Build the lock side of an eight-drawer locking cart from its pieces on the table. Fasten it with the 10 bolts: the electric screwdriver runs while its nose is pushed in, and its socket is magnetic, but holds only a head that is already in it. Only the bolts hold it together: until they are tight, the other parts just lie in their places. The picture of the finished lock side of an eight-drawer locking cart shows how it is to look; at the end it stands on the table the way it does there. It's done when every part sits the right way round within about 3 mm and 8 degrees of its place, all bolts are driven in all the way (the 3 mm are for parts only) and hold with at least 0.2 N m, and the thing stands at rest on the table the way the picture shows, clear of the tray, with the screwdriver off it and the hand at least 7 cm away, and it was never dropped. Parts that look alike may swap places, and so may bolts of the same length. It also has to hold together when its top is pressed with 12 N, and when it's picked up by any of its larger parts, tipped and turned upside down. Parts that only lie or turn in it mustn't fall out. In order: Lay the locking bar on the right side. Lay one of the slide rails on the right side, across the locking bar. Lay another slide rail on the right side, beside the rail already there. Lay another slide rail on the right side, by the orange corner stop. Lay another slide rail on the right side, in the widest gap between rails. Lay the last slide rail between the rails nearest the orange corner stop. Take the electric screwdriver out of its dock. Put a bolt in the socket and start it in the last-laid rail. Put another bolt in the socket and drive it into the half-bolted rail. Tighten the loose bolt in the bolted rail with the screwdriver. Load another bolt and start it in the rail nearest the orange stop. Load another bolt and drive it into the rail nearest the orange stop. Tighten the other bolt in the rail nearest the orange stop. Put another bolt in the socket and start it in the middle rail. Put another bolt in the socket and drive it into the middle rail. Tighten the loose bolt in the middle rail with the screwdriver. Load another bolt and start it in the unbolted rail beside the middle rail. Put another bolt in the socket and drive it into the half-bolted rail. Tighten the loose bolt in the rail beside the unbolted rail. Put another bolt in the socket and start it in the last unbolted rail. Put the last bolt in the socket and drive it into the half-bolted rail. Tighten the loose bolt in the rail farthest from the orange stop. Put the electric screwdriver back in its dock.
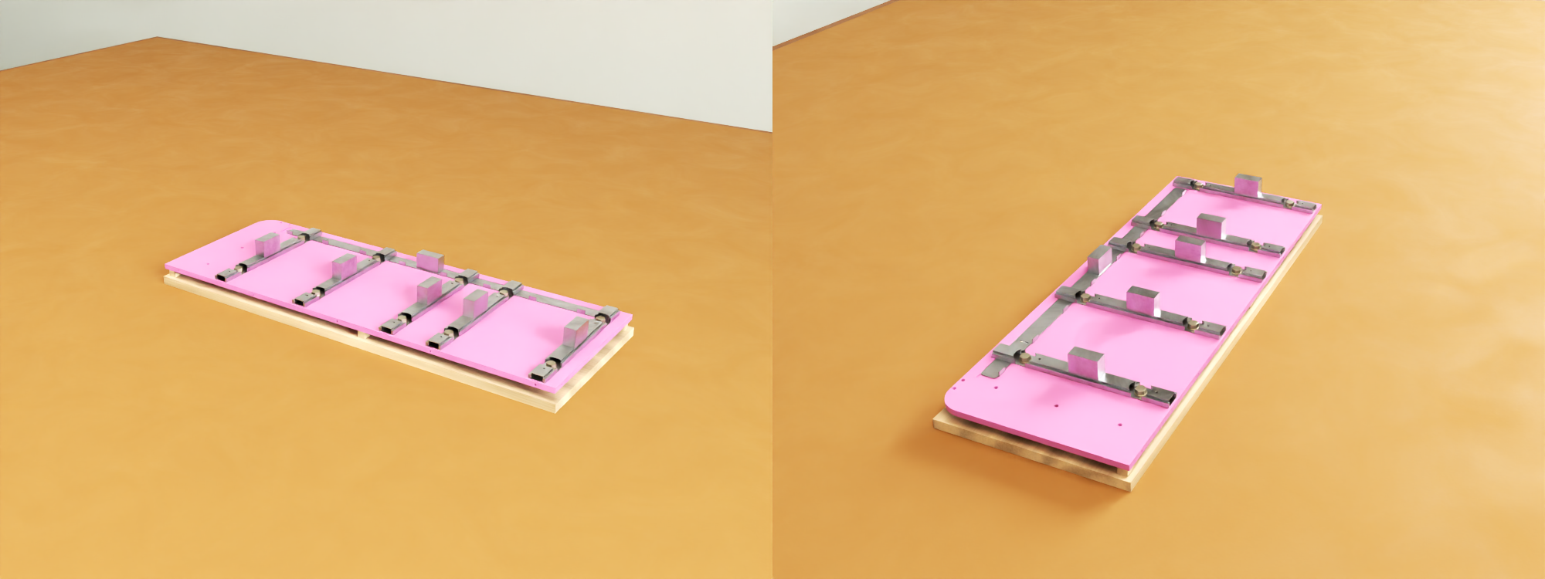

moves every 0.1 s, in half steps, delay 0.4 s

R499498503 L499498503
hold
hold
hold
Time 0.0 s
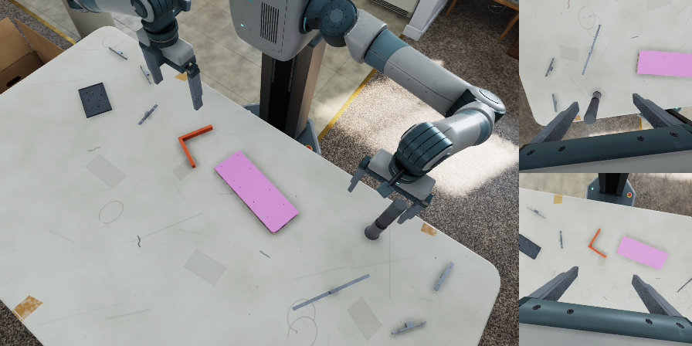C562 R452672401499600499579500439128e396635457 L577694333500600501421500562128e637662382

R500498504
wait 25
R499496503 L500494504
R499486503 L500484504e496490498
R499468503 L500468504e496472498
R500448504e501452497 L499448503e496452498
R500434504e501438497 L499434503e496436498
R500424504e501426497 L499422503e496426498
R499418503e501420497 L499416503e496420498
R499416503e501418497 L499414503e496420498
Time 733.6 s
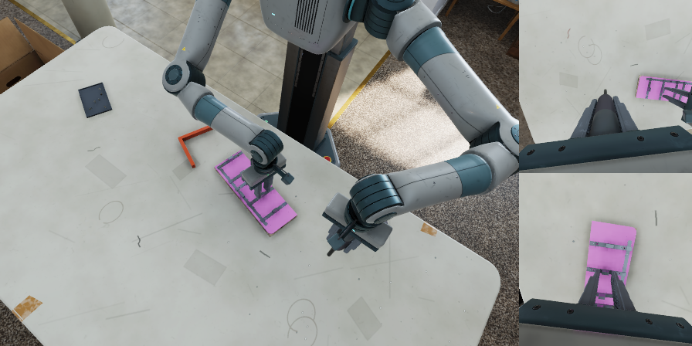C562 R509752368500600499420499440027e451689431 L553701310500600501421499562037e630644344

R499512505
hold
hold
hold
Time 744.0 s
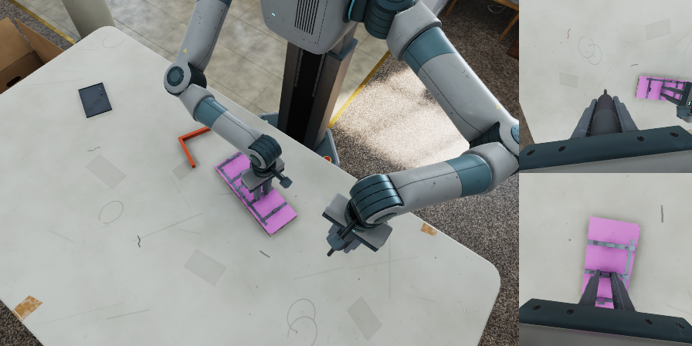C562 R508757368500600499420499439025e451691432 L553701310500600501421499562037e630644344

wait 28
R499496503
R499490503
R500480504
R499460505e497490495
R498440508
R487440521
R474452538500500500504
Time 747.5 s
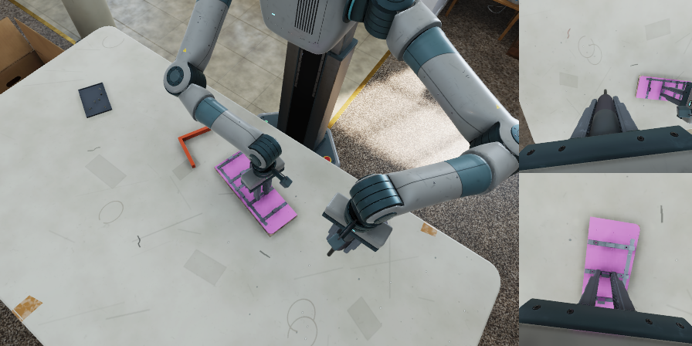C562 R508755368500600499420499440025e451691432 L553701310500600501421499562037e630644344

R456472560
R444486571e430498543
R450504566e433490536
R464520550
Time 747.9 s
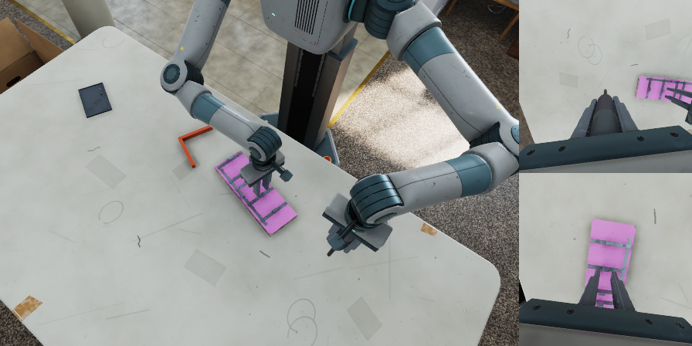C562 R506747371500600499420499440029e448689432 L553701310500600501421499562037e630644344

R482528529
R492526514502500499503
R497518506
R498508504500500500494
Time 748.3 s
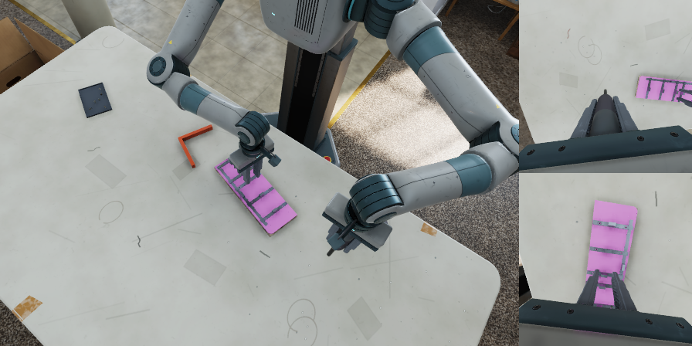C562 R499748381500600499420499440029e437688438 L553701310500600501421499562037e630644344

hold
hold
hold
hold
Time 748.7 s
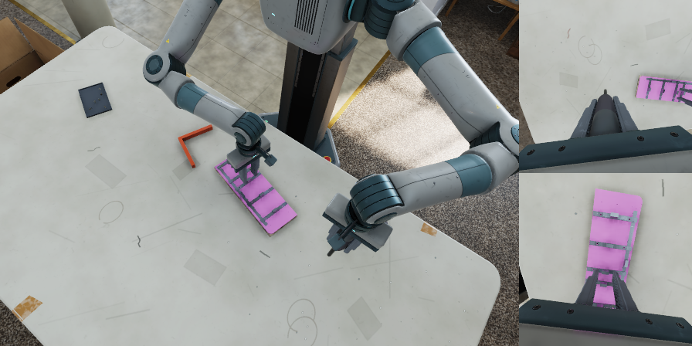C562 R498751382500600499420500439026e436689440 L553701310500600501421499562037e630644344

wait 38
R500500504
R500502504500498500500
R500508504
R499512503
R501518502
R501522502
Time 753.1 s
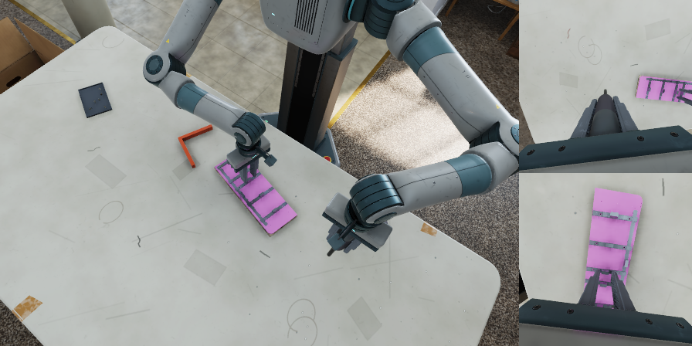C562 R498751382500600499420499439026e436689440 L553701310500600501421499562037e630644344

R501522502
R499516503
R499508503
hold
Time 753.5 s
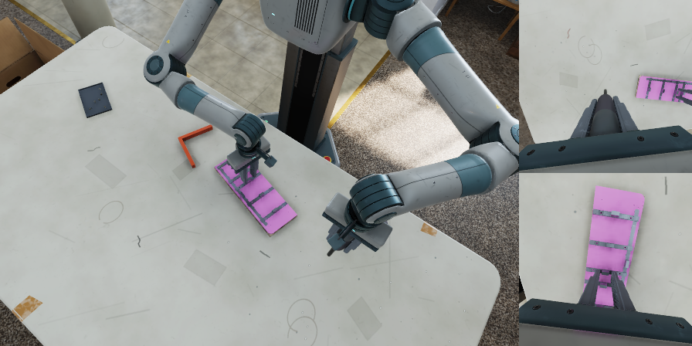C562 R498754382500600499421499439026e436690440 L553701310500600501421499562037e630644344

R499500503
R499500503500500500473
hold
R499498503
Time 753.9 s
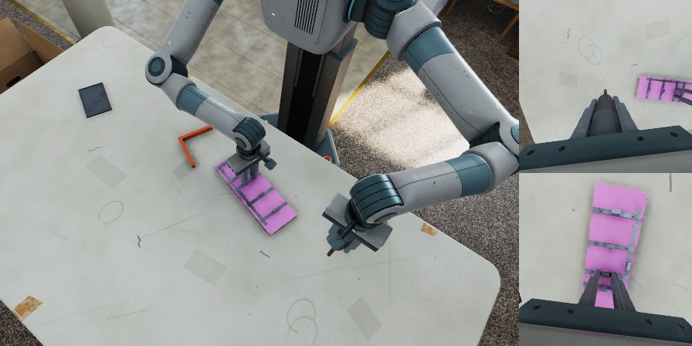C562 R498756382500600499421499439026e437691441 L553701310500600501421499562037e630644344

hold
hold
hold
hold
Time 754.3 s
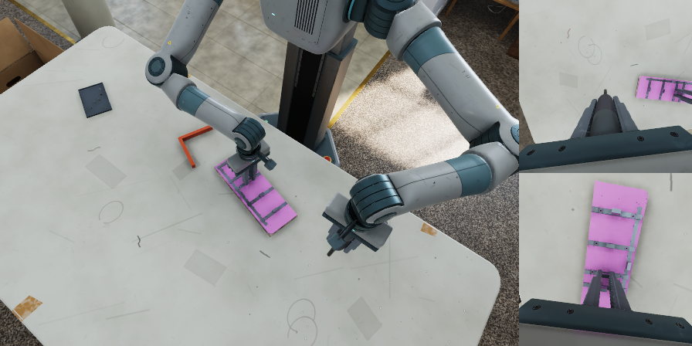C562 R498757382500600500421500439016e437691441 L553701310500600501421499562037e630644344

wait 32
R499498503500502500500
hold
R499500503
R499500503500502500500
hold
hold
hold
hold
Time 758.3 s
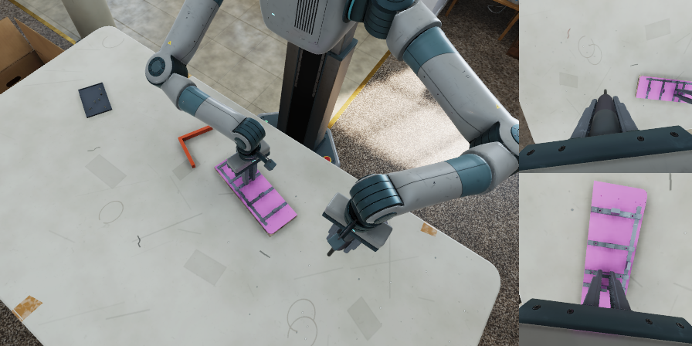C562 R498757382500600500420499440016e437691441 L553701310500600501421499562037e630644344

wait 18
R500500504500500500514
R500500504500500500509
hold
R501496502
hold
hold
hold
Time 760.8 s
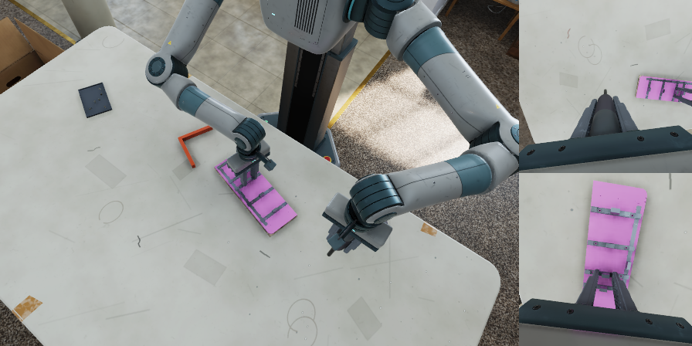C562 R498757382500600500420500440025e437692441 L553701310500600501421499562037e630644344

R499498503
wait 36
R499494503
R499486503
R499470503
R499448503
R500438504
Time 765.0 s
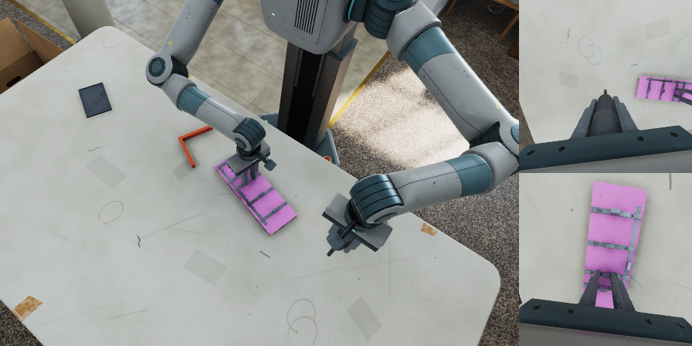C562 R498757382500600500420500440025e437692441 L553701310500600501421499562037e630644344

R499446503
R499464503
hold
hold
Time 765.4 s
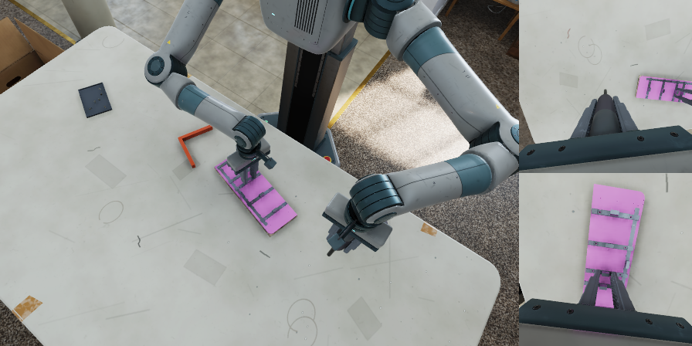C562 R498752382500600500420500440025e436689440 L553701310500600501421499562037e630644344

hold
hold
hold
hold
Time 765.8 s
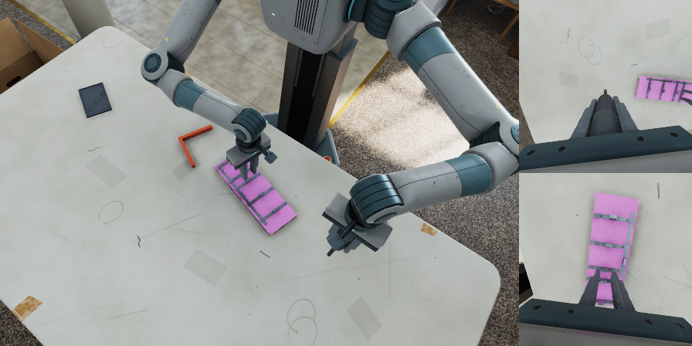C562 R498746382500600500420500440025e435687439 L553701310500600501421499562037e630644344

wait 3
B500495500
B500483500
B500468500
B500458500
B500458500
B500469500
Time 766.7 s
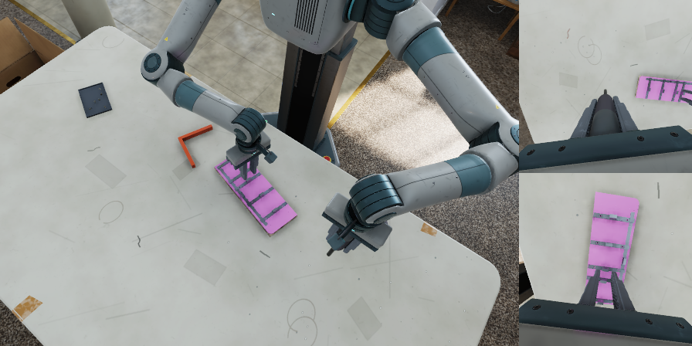C562 R496746383499600500420499440025e433687440 L551701312499600501421499562037e628644346

R508498498
hold
hold
hold
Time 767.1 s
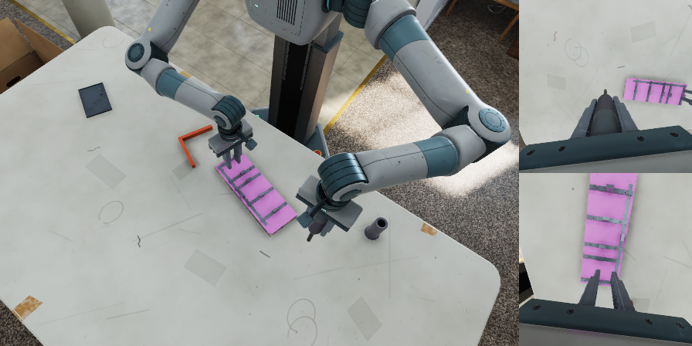C562 R482746394500600499420500440025e420687450 L536700323501600500421500562037e615644355

hold
hold
hold
hold
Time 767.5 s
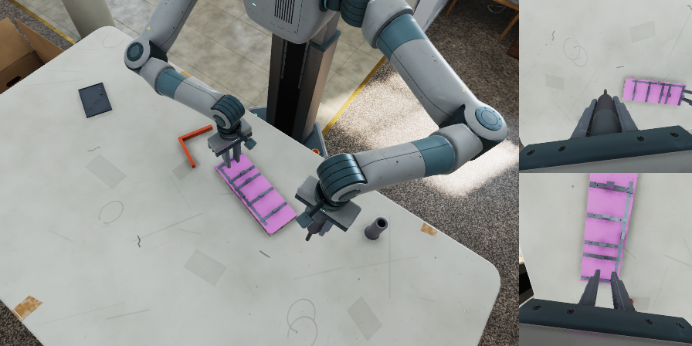C562 R485746392499600500420499440025e421687449 L540701321499600501421498561037e616644356

hold
hold
hold
hold
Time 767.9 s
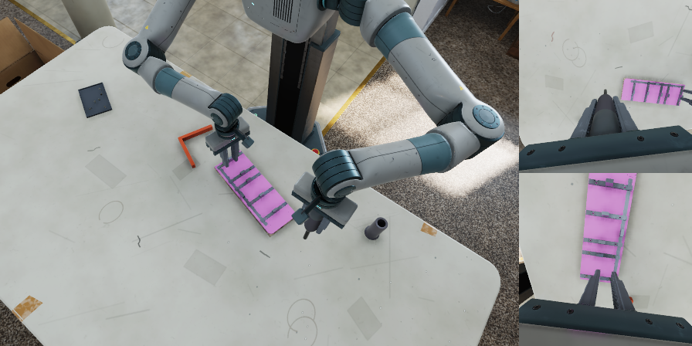C562 R483746393500600500420500440025e420687450 L538701322500600501421500562037e615644356

hold
hold
hold
hold
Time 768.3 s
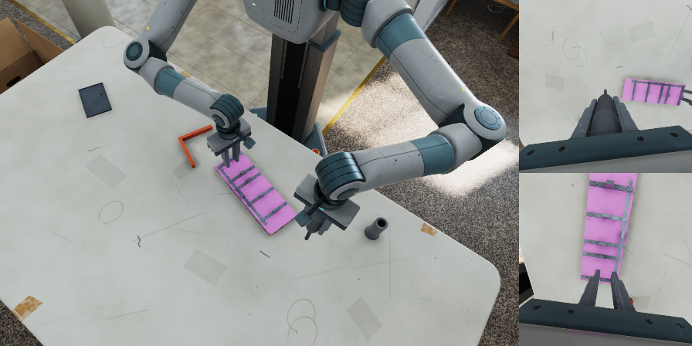C562 R483746393500600500420500440025e421687450 L538701322500600501421499562037e616644356

hold
hold
hold
hold
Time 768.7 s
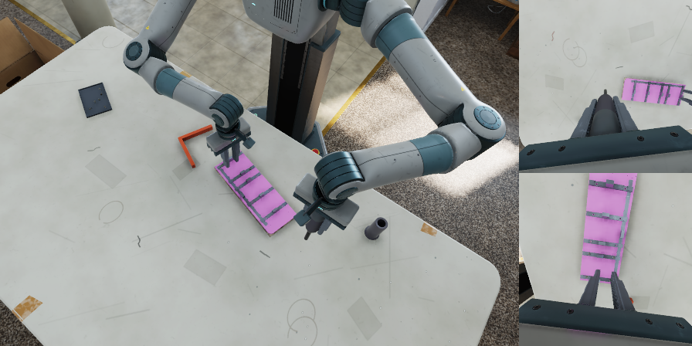C562 R483746393500600500420500440025e421687450 L538701322500600501421499562037e616644356

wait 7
R499498503500500500483
R494498506500502500500 L495494507
R485498511500504500500 L486494512
R465498523500510500500 L467494526
R442500536500514500500 L443494542
R415502549500522500500 L422496561
R395504558500526500500 L404496574
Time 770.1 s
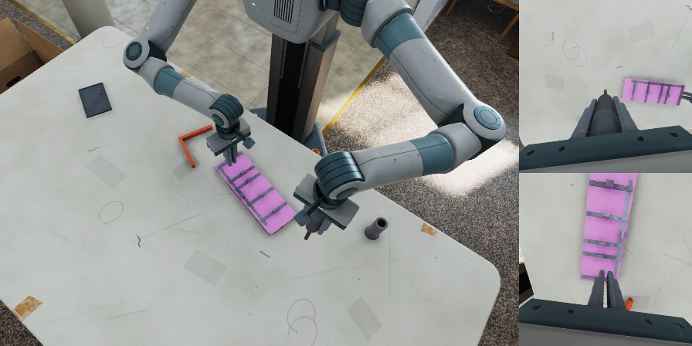C562 R483746393500600500420500441007e420687450 L538701322500600501421499562037e615644355

R383504565500530500500 L396496583
R378502568500530500500 L393494587
R376500569500532500500 L392494590
R378500568500532500500 L394496589
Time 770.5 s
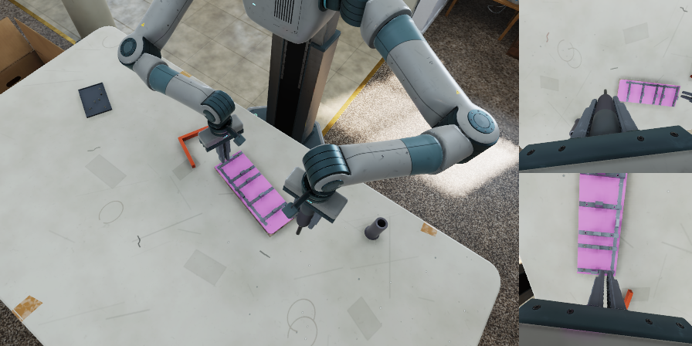C562 R471747399500600500414500449007e411687459 L527701330500600500421500562037e608646353

R378500568500532500500 L393496587e392506481
R378502568500532500500 L394494584
R379502567501532502500 L391492584
R380504569501532502500 L390492586
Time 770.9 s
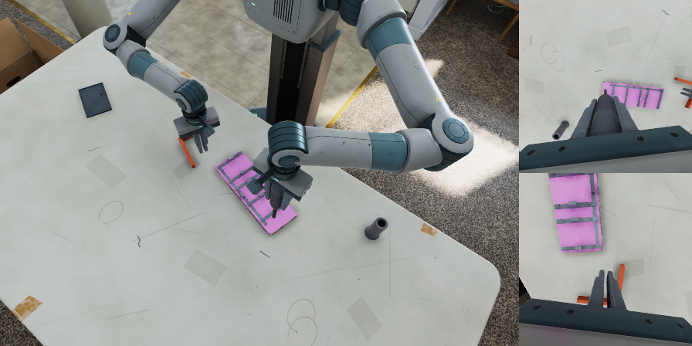C562 R454747409500600499407500463007e397687475 L512701342500600500421500562037e593648349

R382504568501532502500 L392492585e378488496
R382504568500530500500 L396494583e381476502
R381504566500530500500 L408494574
R380502564500532500500 L426492559
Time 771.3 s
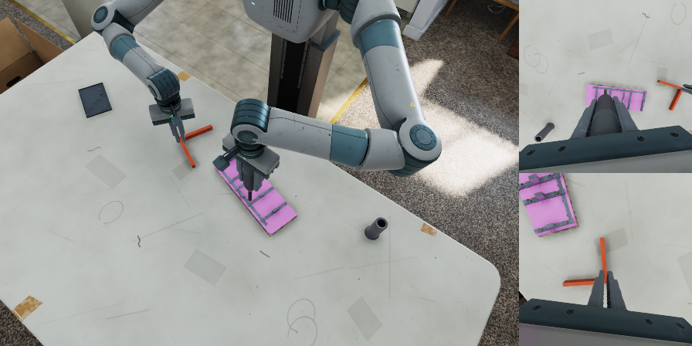C562 R435748419500600500402500480007e387685492 L495701355500600500421500562037e575649347

R381504566500532500500 L448494542
R384506567500532500500 L470496524
R384506567499532503500 L486496512
R384504567499532503500 L494496506
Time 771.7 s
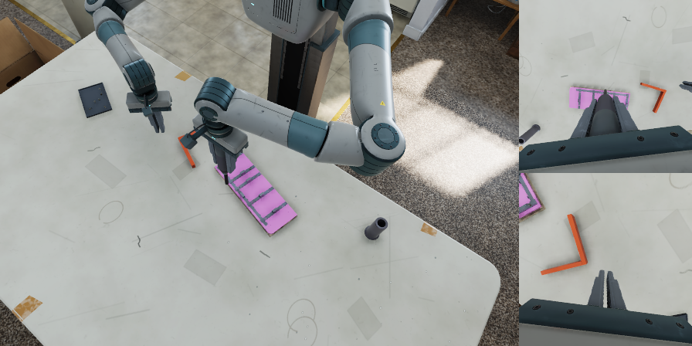C562 R413749431500600500400500499007e381681510 L477700368500600500421500562037e558646347

R382502568499532503500
R380500569500532500500
R380500569500532500500
R381502566500530500500
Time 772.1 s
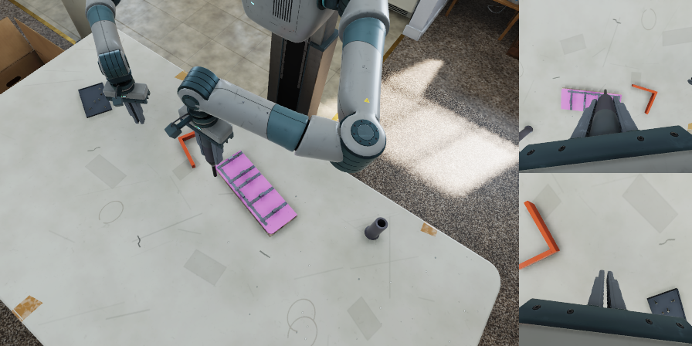C562 R394750441500600500401500517007e378677525 L473700371500600501421500562037e554646348

R382502563501530502500
R382502563501530502500
R391500558501530502500
R404498553499526503500
